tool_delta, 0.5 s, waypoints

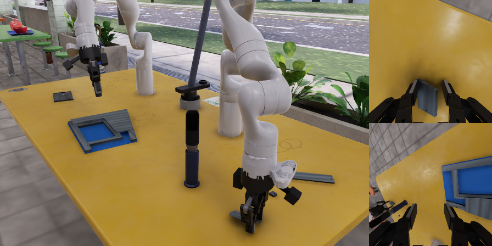R -302 321 1059, 22 88 -42, -28 47 84, 54. L 169 510 613, 3 100 3, -54 5 -84, 47. Camera 536, 0 39 92, 100 0 0

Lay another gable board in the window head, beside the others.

R500500500 L500499502500500500499
